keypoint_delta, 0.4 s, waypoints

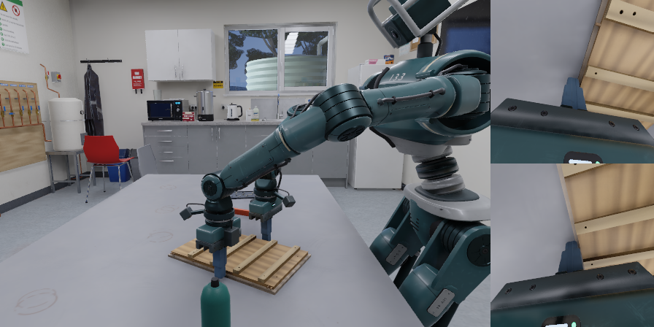R 57 389 864, 1 100 2, -56 2 -83, 0. L -63 388 680, -1 100 -2, 54 2 84, 0. Base. Camera 404, 0 19 98, 100 1 0

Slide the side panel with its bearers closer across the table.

R524500501496501496496500496 L529501512503499503503500503 B500500500
